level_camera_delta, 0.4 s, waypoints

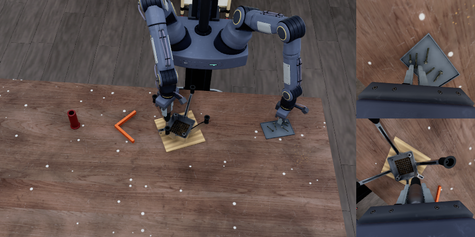R -17 1471 1117, -1 100 0, -59 0 -81, 31. L 544 1642 1195, 0 100 1, -58 0 -82, 11. Base. Camera 1661, 2 81 59, 100 -2 0

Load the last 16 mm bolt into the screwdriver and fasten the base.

R501505501500500500469 L500500500500500500489 B500500500
